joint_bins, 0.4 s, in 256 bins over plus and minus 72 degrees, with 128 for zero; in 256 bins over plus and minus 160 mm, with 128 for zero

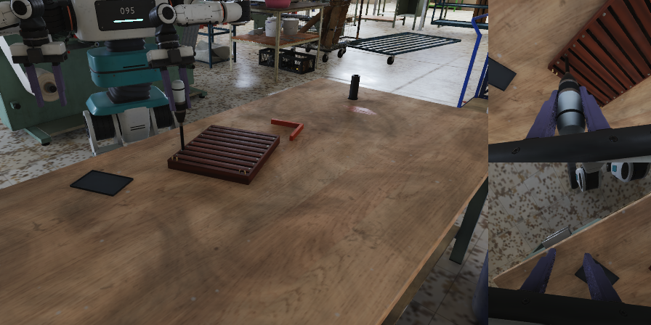R joints 75 70 -61 126 -85 105 -104, 351 -301 208, 0 0 -100, 34 94 0, 51. L joints 93 19 -90 97 -106 87 -101, 516 32 189, 34 0 -94, 0 100 0, 37. Torso joints 345. Base. Camera 1524 -322 559, -77 44 -47, 49 87 0

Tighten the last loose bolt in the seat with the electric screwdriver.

128 128 128 128 128 128 128 103 128 128 128 130 128 128 129 1 128 128 128 128
